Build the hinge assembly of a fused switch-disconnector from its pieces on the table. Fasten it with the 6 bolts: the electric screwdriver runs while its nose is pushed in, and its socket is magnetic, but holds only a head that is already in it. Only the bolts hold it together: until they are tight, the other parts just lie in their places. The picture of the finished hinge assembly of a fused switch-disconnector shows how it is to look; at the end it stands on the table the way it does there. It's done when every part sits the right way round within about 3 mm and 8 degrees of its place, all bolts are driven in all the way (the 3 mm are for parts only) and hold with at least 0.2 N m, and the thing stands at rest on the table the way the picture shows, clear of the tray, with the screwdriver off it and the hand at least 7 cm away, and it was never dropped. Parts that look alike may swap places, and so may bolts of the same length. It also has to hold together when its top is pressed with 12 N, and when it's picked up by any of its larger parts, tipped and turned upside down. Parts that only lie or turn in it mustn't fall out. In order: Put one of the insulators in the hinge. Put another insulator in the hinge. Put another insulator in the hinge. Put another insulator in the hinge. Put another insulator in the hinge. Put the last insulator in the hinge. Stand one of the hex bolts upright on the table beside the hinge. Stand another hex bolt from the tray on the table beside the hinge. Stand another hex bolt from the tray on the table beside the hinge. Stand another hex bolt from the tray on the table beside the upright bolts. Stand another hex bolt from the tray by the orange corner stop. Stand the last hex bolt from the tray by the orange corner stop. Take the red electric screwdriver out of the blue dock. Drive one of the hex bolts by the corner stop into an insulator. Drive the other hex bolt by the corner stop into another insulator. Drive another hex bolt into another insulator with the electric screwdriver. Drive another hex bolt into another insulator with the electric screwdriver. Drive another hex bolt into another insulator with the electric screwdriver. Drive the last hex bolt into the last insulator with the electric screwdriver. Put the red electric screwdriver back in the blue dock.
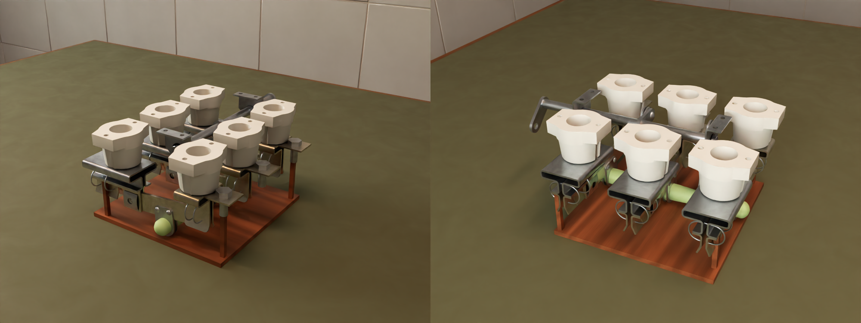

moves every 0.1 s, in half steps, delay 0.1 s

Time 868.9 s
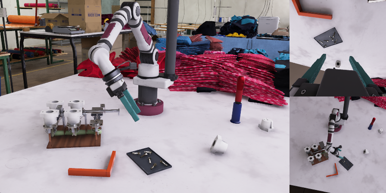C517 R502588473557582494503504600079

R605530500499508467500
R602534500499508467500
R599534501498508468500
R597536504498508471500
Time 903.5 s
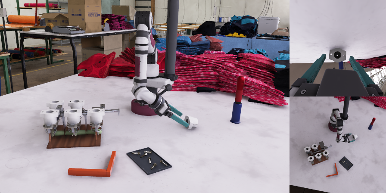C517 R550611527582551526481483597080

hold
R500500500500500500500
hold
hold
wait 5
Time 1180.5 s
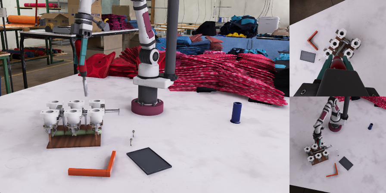C517 R443548498490598485440507580035

R597522462508520486500
R599530475510516492500
R596538487508508502500
R591546500503500511500
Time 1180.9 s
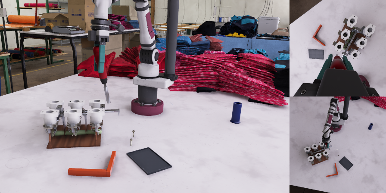C517 R464553491495600492452504588035

R584554511497492517500
R575562519494486518500
R566566525494480515500
R557566529495480509500
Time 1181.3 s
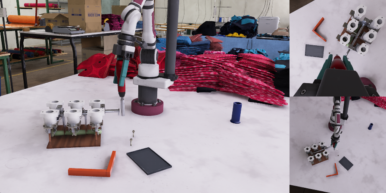C517 R481566493482598488446500584035

R543560526497484505500
R525548517499490502500
R511534509
R502516504
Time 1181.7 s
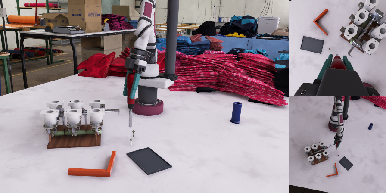C517 R488579498479596484438499578035

hold
hold
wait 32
R502500501
R507504504
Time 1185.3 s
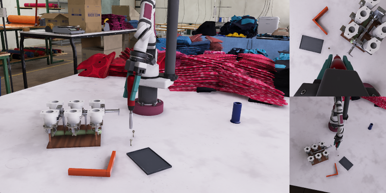C517 R488580498479597484438500578035

R512508507
R511510509
R508510510501500498500
R506506506
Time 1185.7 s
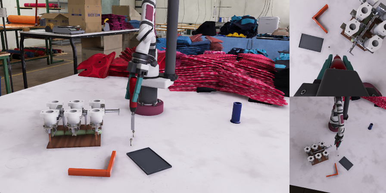C517 R491582499479597484438500578035

hold
R502498501
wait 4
R500500500
R499504502
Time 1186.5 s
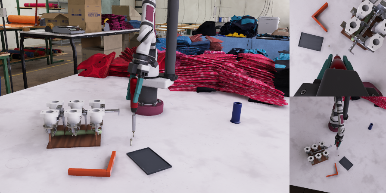C517 R491583500480597484438500578035

R499506502
R499504502
hold
hold
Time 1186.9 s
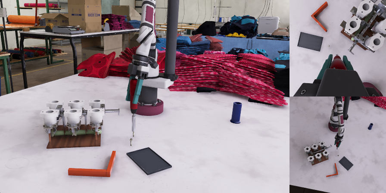C517 R491584500480597484437500578035

hold
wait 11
R500494500
R500474500
R497454498
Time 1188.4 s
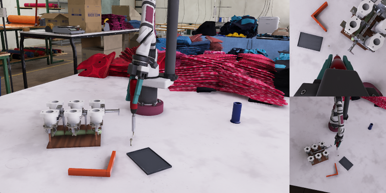C517 R491584500480597484437500578035

R492438493
R486430489500498500500
R471420478
R457412467499496502500
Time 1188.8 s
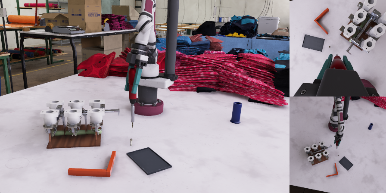C517 R489571499480597484437500577035

R443410466499496502500
R436414471499496502500
R427424470499494502500
R420434466501494503500
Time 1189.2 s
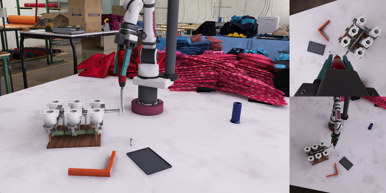C517 R478553493481597484434500576035

R413446467499496502500
R406456470498494503500
R402462472498494503500
R399468475498494503500
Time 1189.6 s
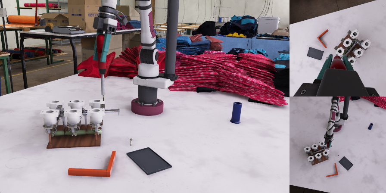C517 R460540486482597483431500572035

R394480479498494503500
R391492484499494502500
R393508488499494502500
R397522493500494504500
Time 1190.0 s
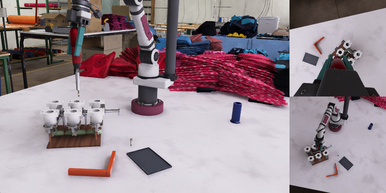C517 R438536482483597482428500569035

R404534497500496504500
R418542498499496502500
R444540500
R469530500
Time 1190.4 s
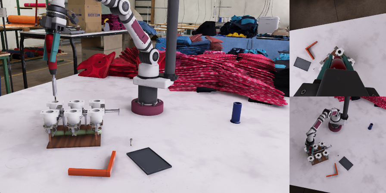C517 R418543481483597482425499566035

R487516502
hold
hold
hold
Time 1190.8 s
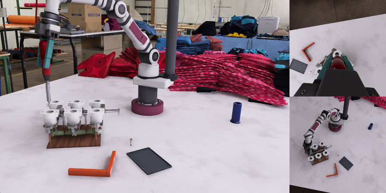C517 R414547481482597481425499566035

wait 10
R500504500
R500518500
R501532503
R501540503
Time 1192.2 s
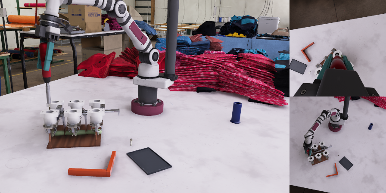C517 R414550481482597481425499566035

R499542502
R500532500
R500518500
R500510500
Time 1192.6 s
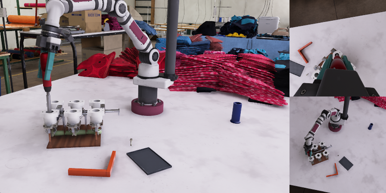C517 R414558481482597481425499566035

R500508500
R503508499
R503506499
hold
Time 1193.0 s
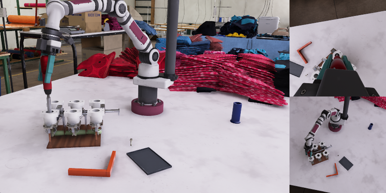C517 R414561481482597481425499566035

R500500500
hold
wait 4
R500504500
R499510497
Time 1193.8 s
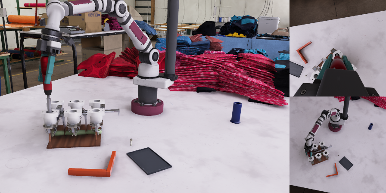C517 R414561481482597481425499566035

R501514498
R500514500
R502514501
R503512499
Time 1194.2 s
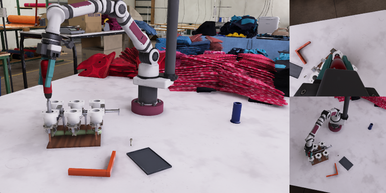C517 R414564480482597482425499566035

R501512498
R501512498
R500510500
R500510500
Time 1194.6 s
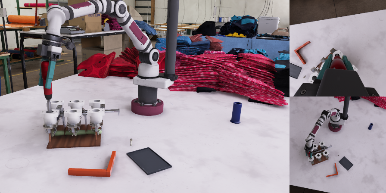C517 R414565481482597482425498566035

hold
hold
hold
R500510500
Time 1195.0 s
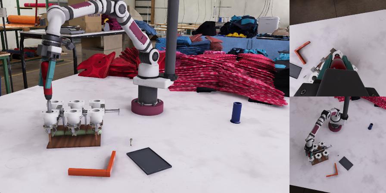C517 R414565481482597482425498566035

hold
hold
hold
R500510500
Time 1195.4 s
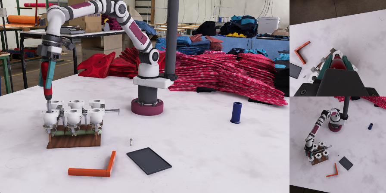C517 R414565481482597482425499566035

hold
hold
hold
R501508498
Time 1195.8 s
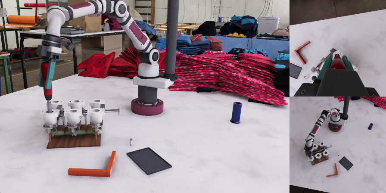C517 R414566481482597482425499566035

hold
hold
hold
hold
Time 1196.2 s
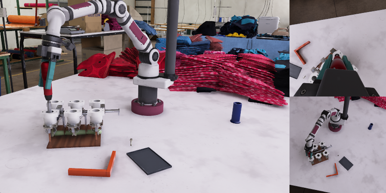C517 R414566481482597482425499566035

hold
R500508500
hold
hold
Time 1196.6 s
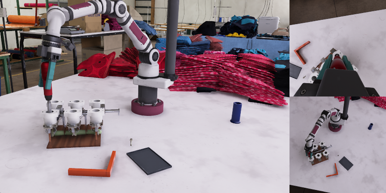C517 R414566481482597482425499566035

R501508498
hold
hold
hold
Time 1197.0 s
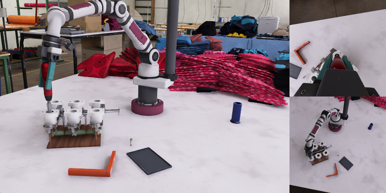C517 R414566481482597482425498566035

hold
hold
hold
hold
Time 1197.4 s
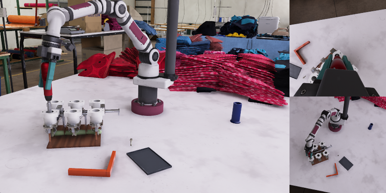C517 R414566481482597482425499566035

R501508498
hold
hold
hold
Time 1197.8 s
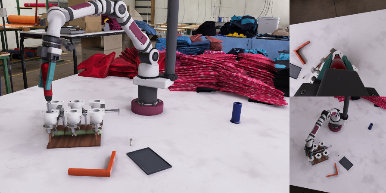C517 R414566481482597482425498566035

hold
hold
hold
hold
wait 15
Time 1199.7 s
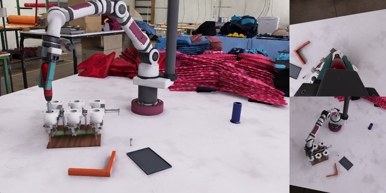C517 R414566481482597482425498566035

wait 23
R500496500
R500476500
R502452501
R503426499
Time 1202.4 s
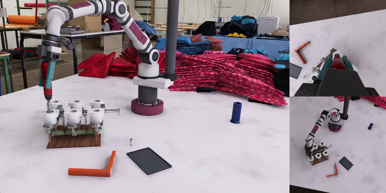C517 R414565481482597482425499566035

R512422495500498500500
R534426490500494500500
R558434485500490500500
R576444482500488500500
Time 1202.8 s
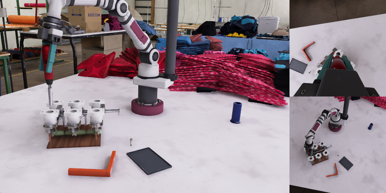C517 R417549480483597481424499565035

R587460482500486500500
R597476486498486499500
R601492490499484497500
R605508492501482498500
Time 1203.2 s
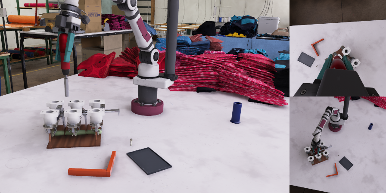C517 R435540476484596479418499557035

R604520494501482498500
R602528497501484498500
R596534499501484498500
R592542501501484498500
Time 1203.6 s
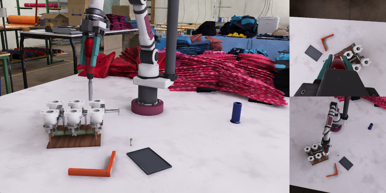C517 R457544475486596477411498546035

R586552504501484498500
R579562508501484498500
R572568508501486498500
R565574508501488498500
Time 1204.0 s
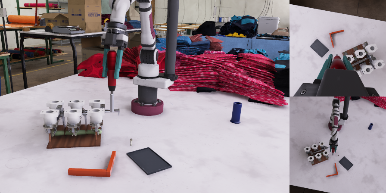C517 R475556475489596476407498536035

R557576506501488498500
R548572505501490498500
R535562504501494498500
R519550504
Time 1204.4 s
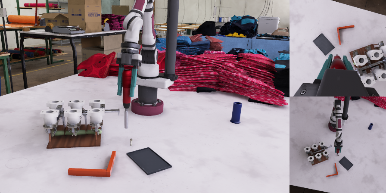C517 R488572476491596475404498528035

R508534502501498498500
hold
hold
hold
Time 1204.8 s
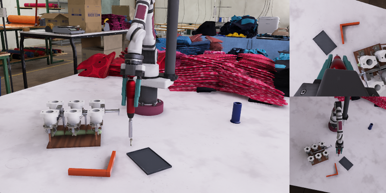C517 R490580476492597475404499526035

hold
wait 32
R501504505
R503510511
R503512514
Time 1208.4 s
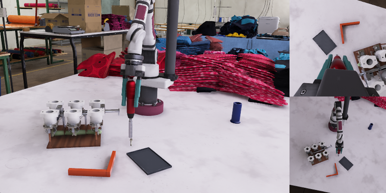C517 R491580477492597475404499526035

R502510515
R502506513
hold
hold
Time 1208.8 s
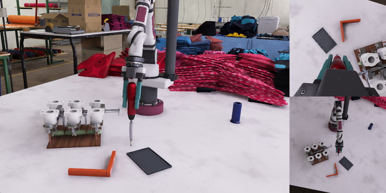C517 R491583480492597475404499526035

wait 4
R500500500
R500502500
R500504500
R501506498
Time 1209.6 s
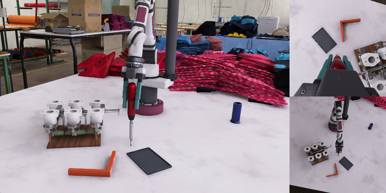C517 R491583480492597475404499526035

hold
hold
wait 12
R500492500
R500472500
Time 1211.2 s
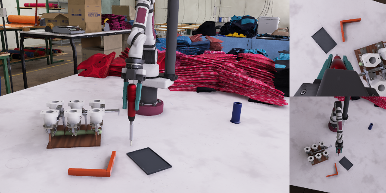C517 R491584480492597475404499526035

R497452501
R492440502
R485432502500504500500
R472420504500508500500
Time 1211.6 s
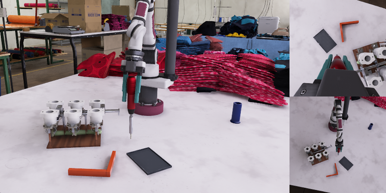C517 R490575480493597476404499526035

R460412504500510500500
R452412506500512500500
R444416508499516502500
R440418511499516502500
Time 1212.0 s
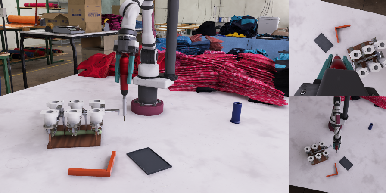C517 R483557481492597476406500533035

R434422514501516503500
R427430517501518503500
R421440520499522502500
R414450523499522502500
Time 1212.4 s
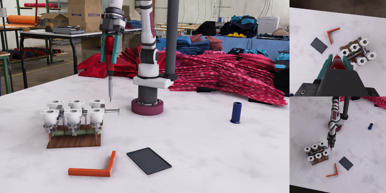C517 R469541484488597478410499544035

R410458526502522501500
R408466526502524501500
R405474530499524502500
R404484536499524502500
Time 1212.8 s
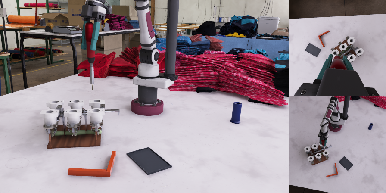C517 R448531491485597480420500560035

R404496541501524503500
R406508542501522503500
R411522545501522503500
R417540546501520503500
